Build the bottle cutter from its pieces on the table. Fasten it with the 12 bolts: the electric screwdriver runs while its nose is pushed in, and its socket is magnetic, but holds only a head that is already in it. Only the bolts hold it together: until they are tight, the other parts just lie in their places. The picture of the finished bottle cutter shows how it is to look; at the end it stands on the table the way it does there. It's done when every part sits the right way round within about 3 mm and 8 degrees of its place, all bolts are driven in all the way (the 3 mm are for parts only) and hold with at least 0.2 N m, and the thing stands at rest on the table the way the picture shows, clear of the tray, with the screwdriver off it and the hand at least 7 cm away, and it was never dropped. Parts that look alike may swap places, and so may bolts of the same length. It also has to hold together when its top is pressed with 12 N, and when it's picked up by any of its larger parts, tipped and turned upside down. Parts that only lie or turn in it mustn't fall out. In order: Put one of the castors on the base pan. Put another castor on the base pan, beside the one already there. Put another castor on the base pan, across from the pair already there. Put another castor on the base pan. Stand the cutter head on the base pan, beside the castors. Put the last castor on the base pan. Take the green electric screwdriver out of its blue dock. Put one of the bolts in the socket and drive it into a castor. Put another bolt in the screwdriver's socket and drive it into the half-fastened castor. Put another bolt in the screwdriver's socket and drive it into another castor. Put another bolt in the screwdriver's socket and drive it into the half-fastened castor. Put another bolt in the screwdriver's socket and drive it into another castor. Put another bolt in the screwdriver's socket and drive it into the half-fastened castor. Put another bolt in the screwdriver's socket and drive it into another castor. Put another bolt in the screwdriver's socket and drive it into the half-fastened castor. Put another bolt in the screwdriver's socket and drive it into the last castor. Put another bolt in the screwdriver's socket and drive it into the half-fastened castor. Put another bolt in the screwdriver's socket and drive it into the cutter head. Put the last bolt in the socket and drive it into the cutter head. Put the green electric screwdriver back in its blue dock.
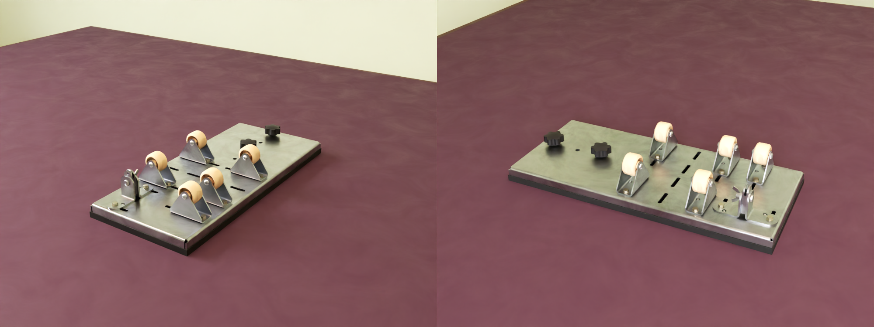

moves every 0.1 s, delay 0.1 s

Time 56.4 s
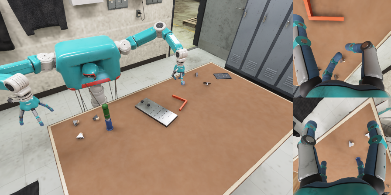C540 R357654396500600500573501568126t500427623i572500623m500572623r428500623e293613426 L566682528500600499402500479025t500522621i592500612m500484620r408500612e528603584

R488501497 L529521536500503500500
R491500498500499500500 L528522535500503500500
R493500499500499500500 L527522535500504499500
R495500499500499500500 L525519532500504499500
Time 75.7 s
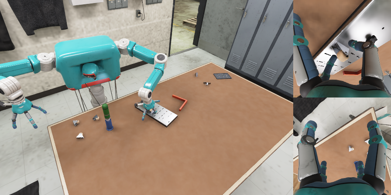C540 R350656394500600500570500572126t500427623i572500623m500572623r428500623e288612430 L510711464521595523425501567042t500528624i594500610m500472623r405500610e526637515

L500488500r498500498
L500482500r498500498
L499479501r498500498
L499480501
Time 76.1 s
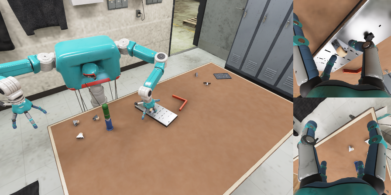C540 R350656394500600500570500572126t500427623i572500623m500572623r428500623e288612430 L510707464521595523425501567042t500528624i596500609m500472624r407500611e527635516

L500485501r498500498
L500490501r498500498
L500494500r498500498
L499496500r498500498
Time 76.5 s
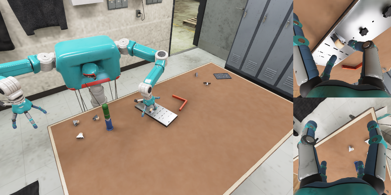C540 R350656394500600500570500572126t500427623i572500623m500572623r428500623e288612430 L510701464521595522425501567042t500528624i596500609m500472624r409500613e528632516

hold
hold
L500498501r496500497
hold
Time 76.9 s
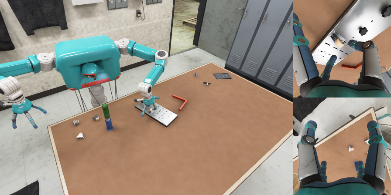C540 R350656394500600500570500572126t500427623i572500623m500572623r428500623e288612430 L510700464521595522425501567042t500528624i596500609m500472624r410500614e528632516

hold
Lr497500497
Lr497500497
Lr497500497
Lr498500498
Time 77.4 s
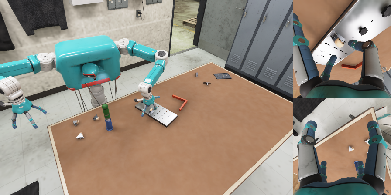C540 R350656394500600500570500572126t500427623i572500623m500572623r428500623e288612430 L510700464521595523425501567042t500528624i596500609m500472624r407500612e528632516

hold
hold
Lr498500498
Lr498500498
Lr498500498
hold
hold
Lr496500497
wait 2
